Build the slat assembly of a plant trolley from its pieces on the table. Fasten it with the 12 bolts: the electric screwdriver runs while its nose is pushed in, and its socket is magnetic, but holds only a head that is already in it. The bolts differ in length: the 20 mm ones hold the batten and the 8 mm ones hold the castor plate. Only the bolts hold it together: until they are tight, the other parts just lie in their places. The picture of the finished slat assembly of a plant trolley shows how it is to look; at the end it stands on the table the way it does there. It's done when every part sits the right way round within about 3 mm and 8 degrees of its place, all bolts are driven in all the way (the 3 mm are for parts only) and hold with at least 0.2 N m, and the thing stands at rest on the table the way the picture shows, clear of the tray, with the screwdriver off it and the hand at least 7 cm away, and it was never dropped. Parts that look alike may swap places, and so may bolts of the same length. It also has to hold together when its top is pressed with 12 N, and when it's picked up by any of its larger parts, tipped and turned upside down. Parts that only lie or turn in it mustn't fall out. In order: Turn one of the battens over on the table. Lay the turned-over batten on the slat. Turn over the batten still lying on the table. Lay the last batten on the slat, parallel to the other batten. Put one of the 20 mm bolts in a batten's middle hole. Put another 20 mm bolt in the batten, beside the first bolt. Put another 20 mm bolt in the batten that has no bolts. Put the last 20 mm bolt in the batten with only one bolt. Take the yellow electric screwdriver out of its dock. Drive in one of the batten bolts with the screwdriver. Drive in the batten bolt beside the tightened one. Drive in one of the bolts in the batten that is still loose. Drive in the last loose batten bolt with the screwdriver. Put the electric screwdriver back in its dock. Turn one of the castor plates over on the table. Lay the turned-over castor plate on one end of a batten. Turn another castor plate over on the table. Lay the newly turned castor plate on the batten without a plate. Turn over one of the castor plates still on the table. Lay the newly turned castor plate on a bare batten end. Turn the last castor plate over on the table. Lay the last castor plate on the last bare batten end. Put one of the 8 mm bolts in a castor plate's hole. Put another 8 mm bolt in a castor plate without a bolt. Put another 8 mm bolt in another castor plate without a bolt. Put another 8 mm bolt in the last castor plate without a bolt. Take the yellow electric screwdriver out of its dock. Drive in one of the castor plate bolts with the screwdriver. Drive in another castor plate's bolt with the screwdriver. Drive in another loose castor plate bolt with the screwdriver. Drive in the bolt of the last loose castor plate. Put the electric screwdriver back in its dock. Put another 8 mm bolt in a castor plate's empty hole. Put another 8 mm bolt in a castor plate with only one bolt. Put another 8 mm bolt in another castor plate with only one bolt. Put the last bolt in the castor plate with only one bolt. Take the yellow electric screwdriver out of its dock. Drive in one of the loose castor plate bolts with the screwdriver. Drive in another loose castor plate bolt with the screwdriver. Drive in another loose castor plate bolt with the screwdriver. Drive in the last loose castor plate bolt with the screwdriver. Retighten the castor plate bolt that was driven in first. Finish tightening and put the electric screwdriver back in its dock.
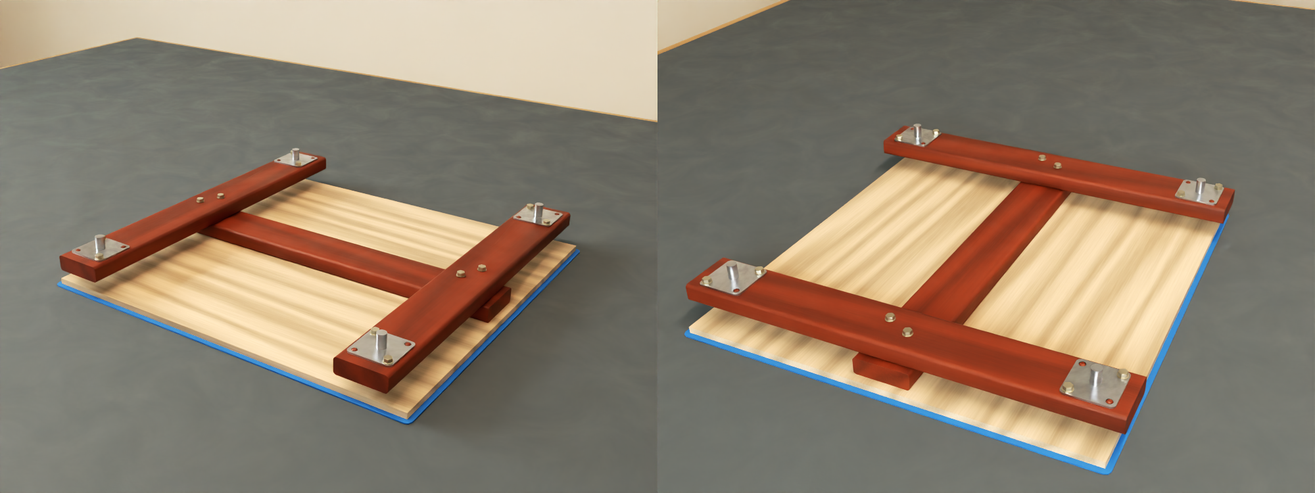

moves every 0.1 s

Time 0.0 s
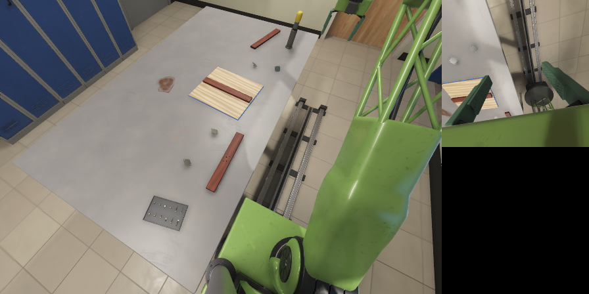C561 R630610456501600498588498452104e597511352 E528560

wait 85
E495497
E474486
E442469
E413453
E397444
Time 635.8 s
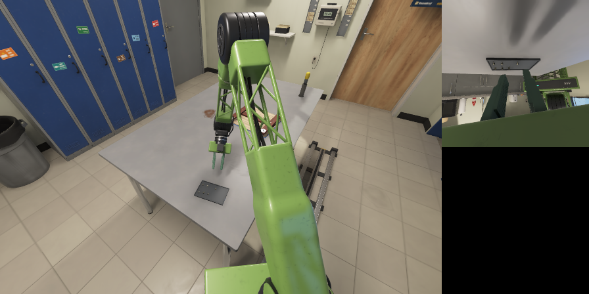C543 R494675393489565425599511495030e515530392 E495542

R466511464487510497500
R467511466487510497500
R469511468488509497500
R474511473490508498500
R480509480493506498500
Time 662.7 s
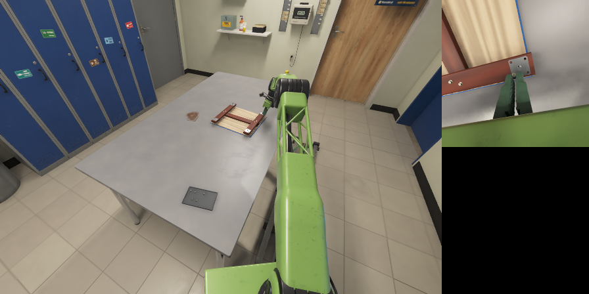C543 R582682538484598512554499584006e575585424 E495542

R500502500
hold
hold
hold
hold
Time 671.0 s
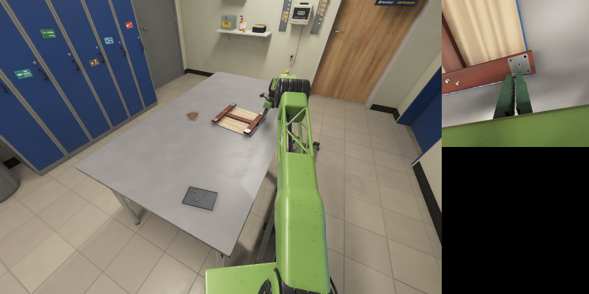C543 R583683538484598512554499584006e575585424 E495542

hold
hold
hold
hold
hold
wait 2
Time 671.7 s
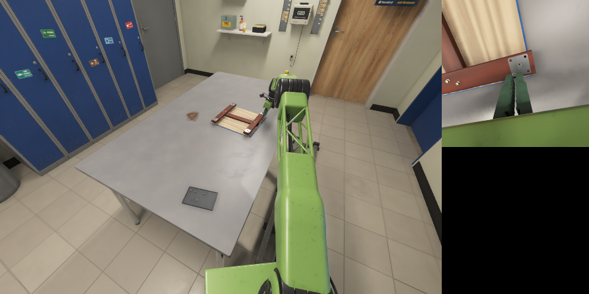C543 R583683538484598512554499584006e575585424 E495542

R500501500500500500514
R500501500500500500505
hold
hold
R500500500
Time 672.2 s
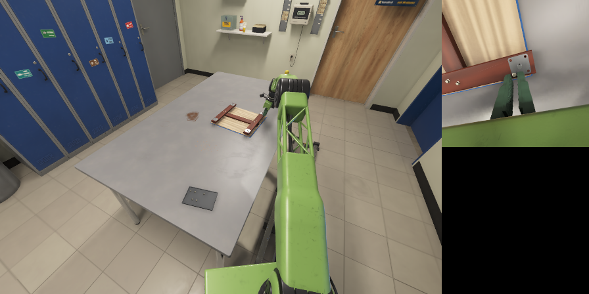C543 R583683538484598512554499584011e575585424 E495542

R500498500
R500494500
R500487499
R500481496
R498478487
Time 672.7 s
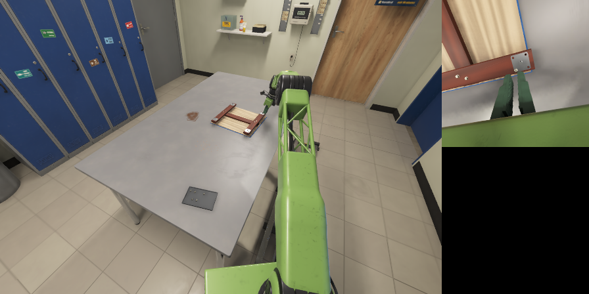C543 R583677536484598512554499584011e575581423 E495542

R496479479
R496482479
R498489485
R499495493
R500498498
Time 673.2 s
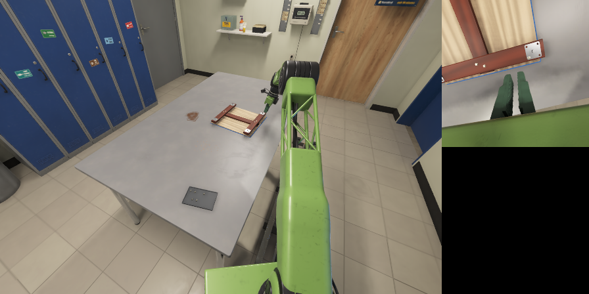C543 R581670528484598512554498584011e574566417 E495542

hold
hold
hold
hold
B496502505
B488507515
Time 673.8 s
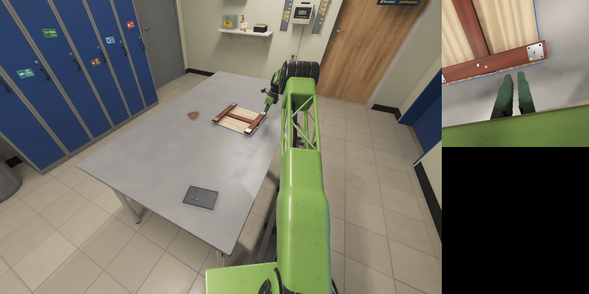C543 R581671528484598511554499584011e575566417 E495542

B478515527
B469521539
B462526549
R500499499500500500500 B457533556
B454538561
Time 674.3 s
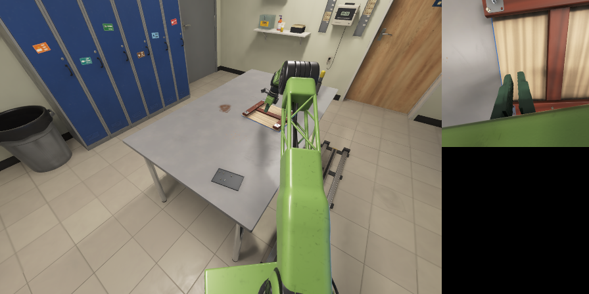C543 R581670528484598511554499584011e581566419 E495542

B453542564
B456544565
B460545563
B465543558
B471540552
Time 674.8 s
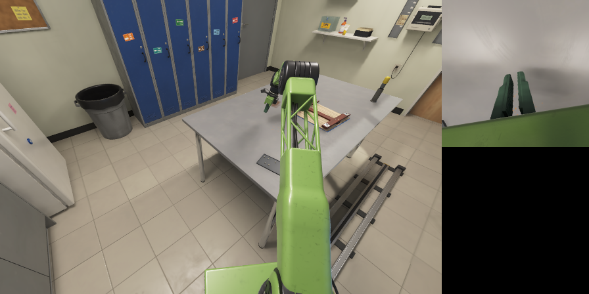C543 R581670528484598511554499584011e580566418 E495542

B478534543
B483526533
R502500500 B490517521
hold
hold
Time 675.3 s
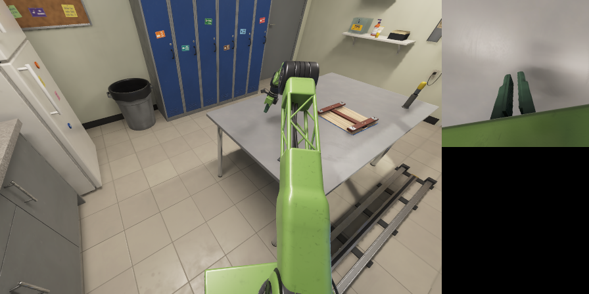C543 R581670528485598511554499584011e574566417 E495542

hold
hold
hold
hold
hold
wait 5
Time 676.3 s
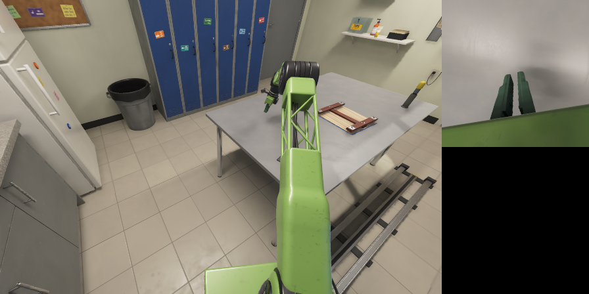C543 R581670528484598511554499584011e574566417 E495542

R501501495499500497504
R504503486496499493500
R507505476493498487500
R510507466490497481500
R512506461488496477500
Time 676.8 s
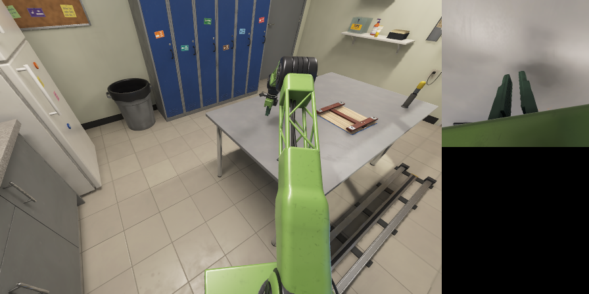C543 R584673518503600502551497586015e569561415 E495542

R514504459488496475500
R514503458489495474505
R514502458490493474500
R514501460490491474503
R514501460491490474500
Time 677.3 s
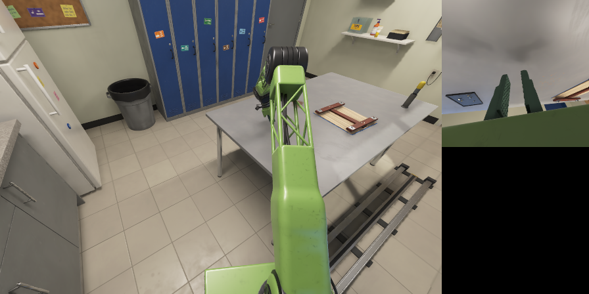C543 R591674496549586487538493592022e557553412 E495542

R513502460492489475500
R513500461493487476500
R511500462493485477505
R510500462494483478500
R509502463495481481503
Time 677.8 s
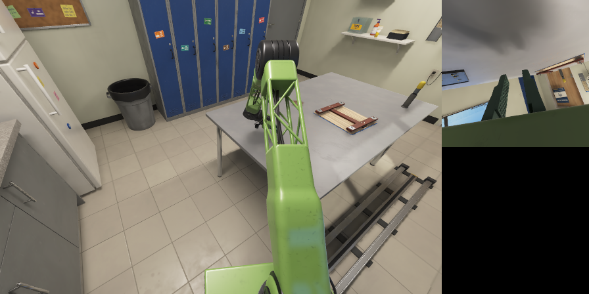C543 R598675474583556497508493599027e547548409 E495542

R509502463495479483500
R508503463495478486500
R506505463496477490500
R506506463497477494500
R505508463498477498500
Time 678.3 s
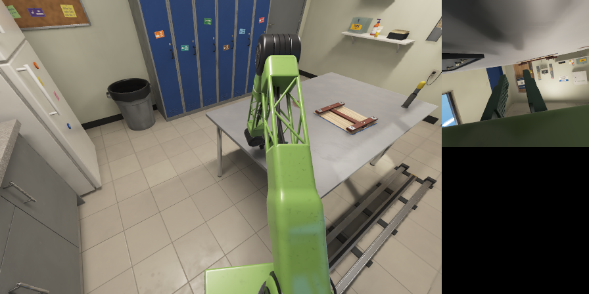C543 R602677456589537528469502595029e548543406 E495542

R504510464498478502500
R503510466499481505500
R502509470500484506500
R501507477500489506500
R501504486500493504500
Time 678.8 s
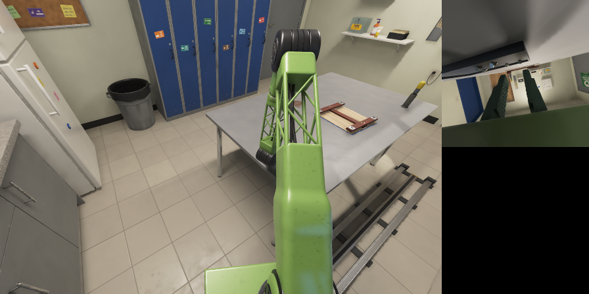C543 R604682436569543558436499577029e560540403 E495542

R500502494
hold
R500500500499500500500
hold
R500500500
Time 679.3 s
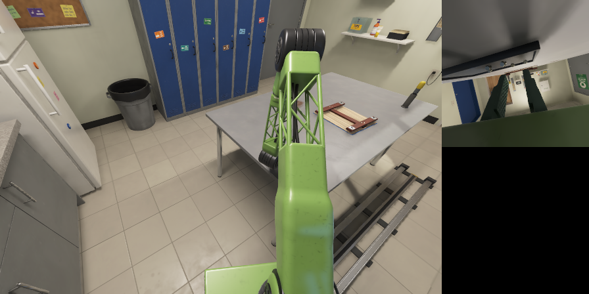C543 R604682434567544560434499575029e562539403 E495542

hold
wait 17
R500501500500500500487
R501504502
R503506503500501500485
R502506503
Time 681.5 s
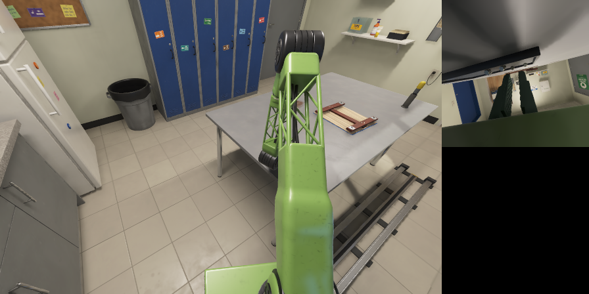C543 R605684435567544559434499575014e563541404 E495542

R501505502
R501504501
R501504500
R501504499
R501504500500500500503
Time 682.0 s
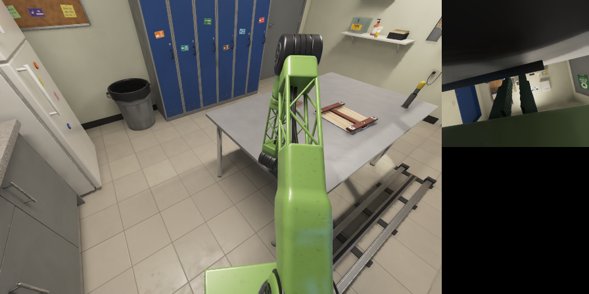C543 R605687436567544559434499575014e563543405 E495542

R500502500
hold
R500502501500500500496
hold
hold
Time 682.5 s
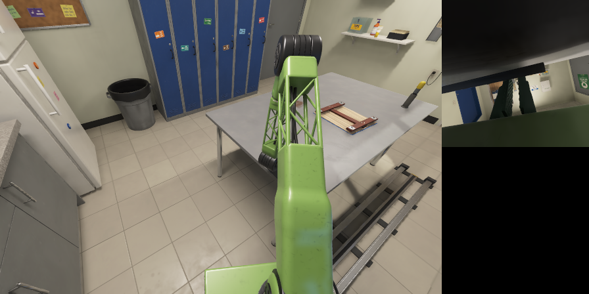C543 R605687436568544559434499575013e563544406 E495542

hold
R500500500
hold
hold
hold
hold
hold
hold
R500501501
R500502501
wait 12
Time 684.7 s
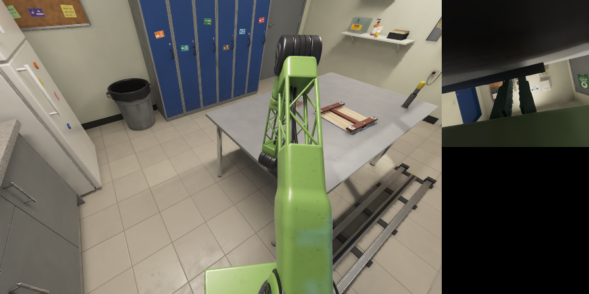C543 R605687436568544559434499575013e563544406 E495542

hold
hold
R499501501500496501500
R499501501500492501500
R500501501500493500500
hold
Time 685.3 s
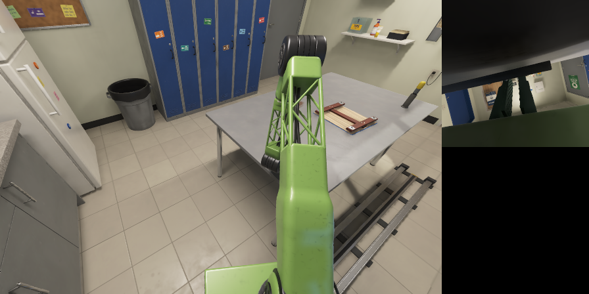C543 R605687436562544565428499570013e566544405 E495542

R500502501
hold
hold
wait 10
R500502501500500500494
R500502501500500500494
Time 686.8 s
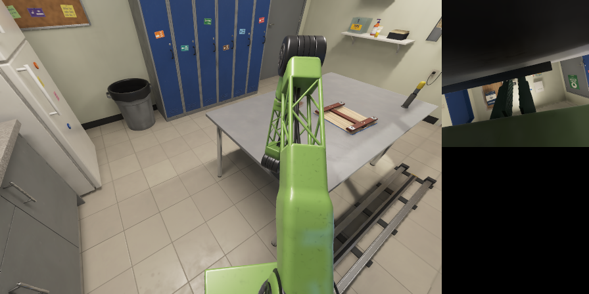C543 R605687436562543565428499570007e566544406 E495542

R500502501499500501494
R500500500
R501501500500500500500
hold
R500501500
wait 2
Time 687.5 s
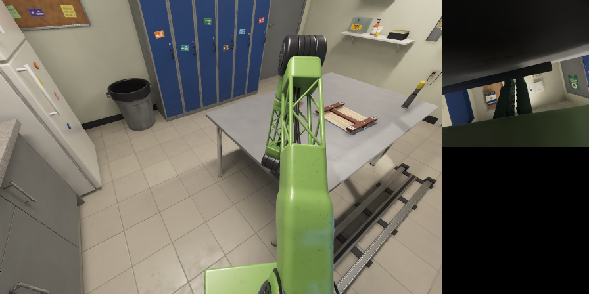C543 R605687436562544565428499570006e567544405 E495542

hold
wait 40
R500499500
R500494500
R500490500
R500489499
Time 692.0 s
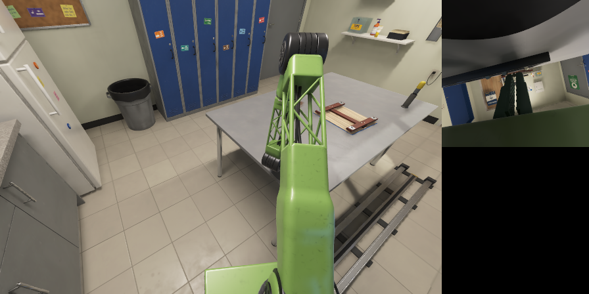C543 R605684436562544565428499570006e566542404 E495542

R501491500
R501495500
hold
hold
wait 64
R500501500
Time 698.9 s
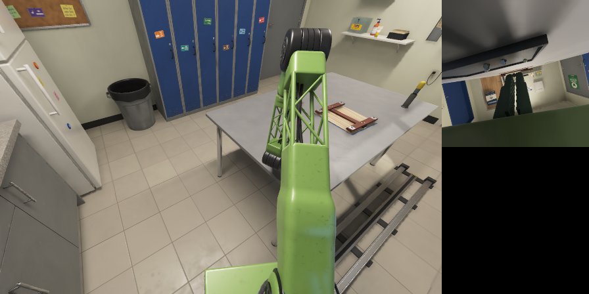C543 R605682436562544565428499570006e567539402 E495542

R500506500
R500512500
R500512500
R500508499
hold
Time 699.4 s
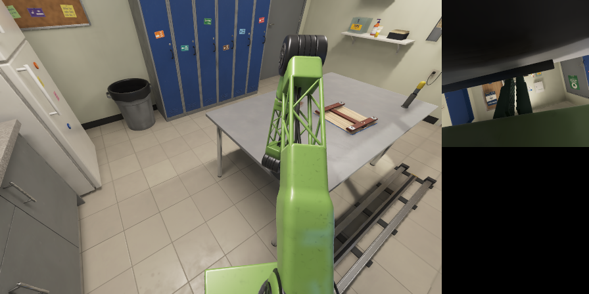C543 R605687436562544565428499570006e567544405 E495542

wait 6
R500501500
R500501499
hold
R500501500500500500507
hold
hold
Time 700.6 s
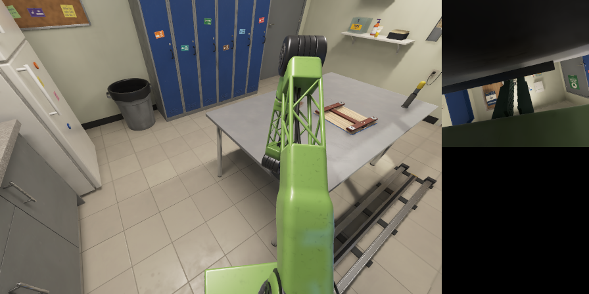C543 R605687436562544565428499570008e567544406 E495542

R501502500
R501499500
R500493499
R499489498500498500517
R496490497500495500500
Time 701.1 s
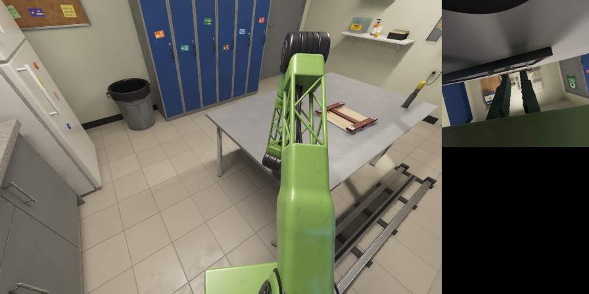C543 R605684435561544566427499568027e567541404 E495542

R496495497500494500500
R498498498
R500500499
hold
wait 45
R500500500500501500491
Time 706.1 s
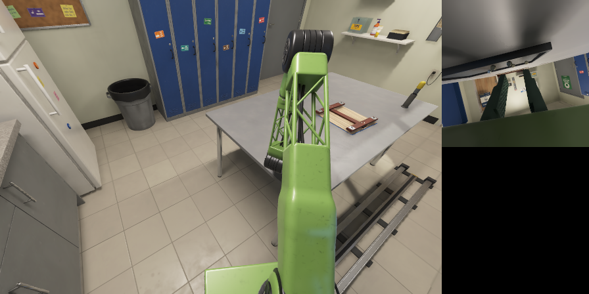C543 R604683434558544569424499565030e569540402 E495542

R501502501500506500500
R503504501499510501485
R503505502499511501500
R503505502500509500500
R501506501500506500500
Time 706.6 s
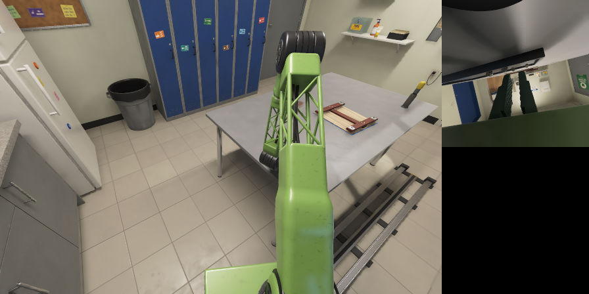C543 R605685435567545559434499576014e563541404 E495542

R501504501
R501503501
R501504500500500500503
R500502500
hold
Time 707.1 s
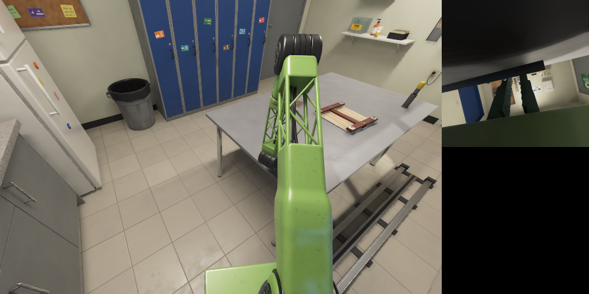C543 R605687435568545558436498577017e563543405 E495542

R500501500500500500496
hold
hold
hold
hold
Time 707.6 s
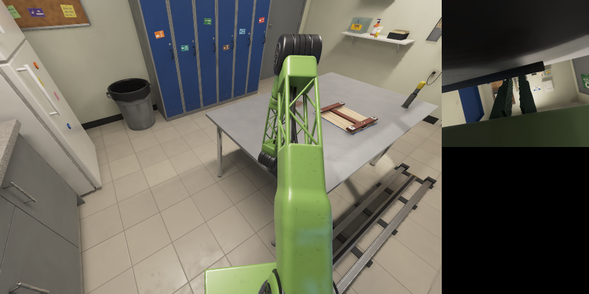C543 R605687435569545558436498577013e563543405 E495542

hold
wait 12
R501501500500500500487
hold
hold
hold
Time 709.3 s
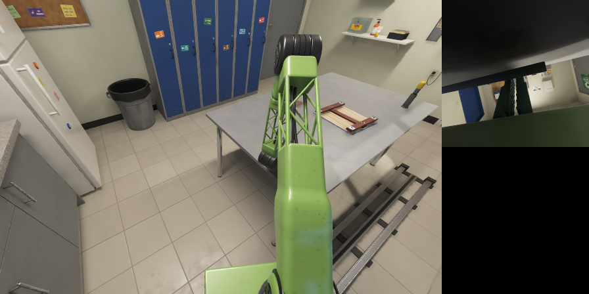C543 R606687435569544558436498577006e563544406 E495542

hold
hold
R500497501
R500492501
R500488500
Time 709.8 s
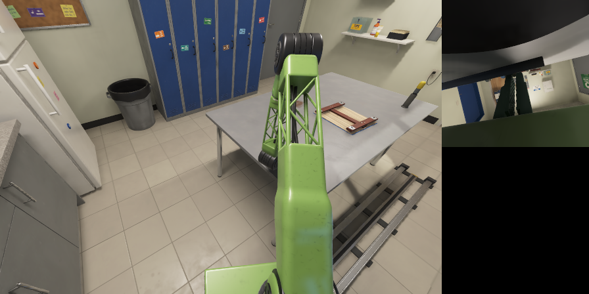C543 R606686435569545558436498577006e563542404 E495542

R500489500
R500492500
hold
hold
hold
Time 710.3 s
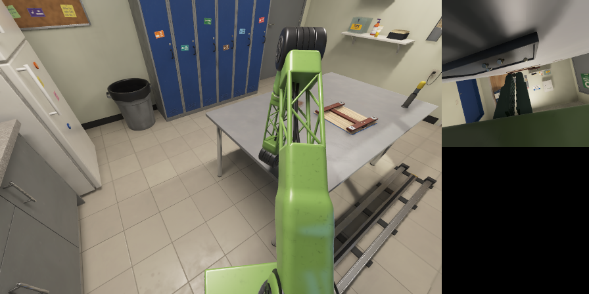C543 R606682435569545558436498577006e562538402 E495542

hold
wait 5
R500495500
R500487500
R500478499
R501471499
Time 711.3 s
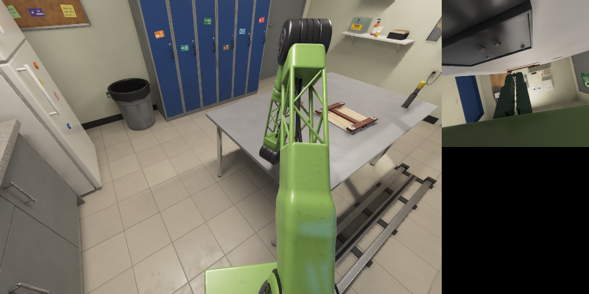C543 R606675435569545558436498577006e562533398 E495542

R501472500
R499479500
R499488501
R500494500
R500499500
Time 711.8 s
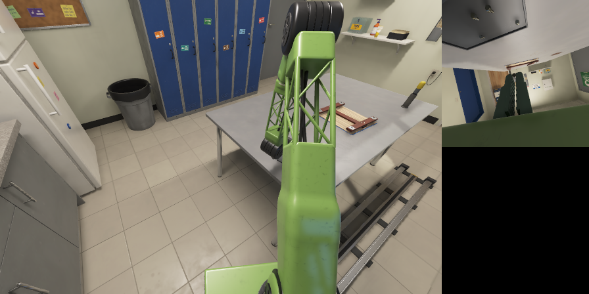C543 R605666435569545558436498577006e561523390 E495542

hold
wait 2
B501497499
B504492497
B507487496
B509482494
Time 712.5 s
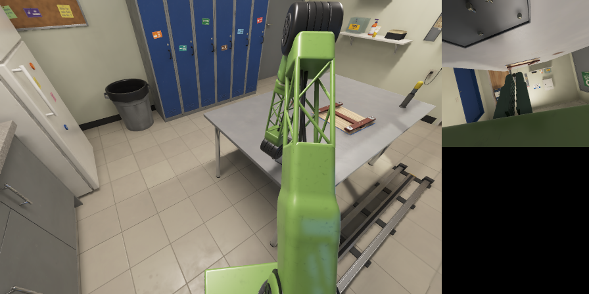C543 R605667435569545558436499577006e561523390 E495542

B512478492
B515474491
B517469489
B519464488
B522461486
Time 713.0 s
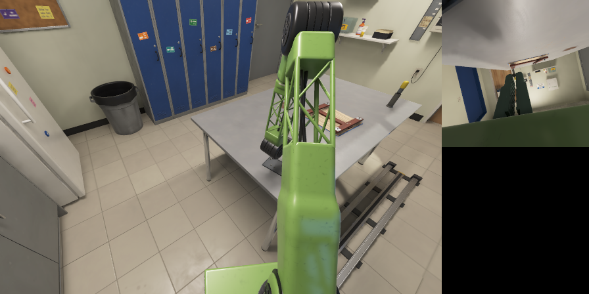C543 R605666435569545558436498577006e564523391 E495542

B526458485
B528454484
B529451483
B532449482
B535448481
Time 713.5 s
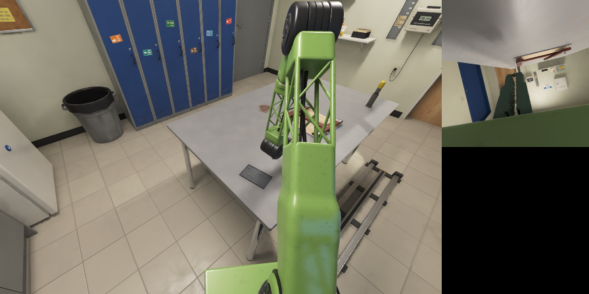C543 R606666435569545558436498577006e565523392 E495542

B537446480
B538444479
B541443479
B543443479
B543443479
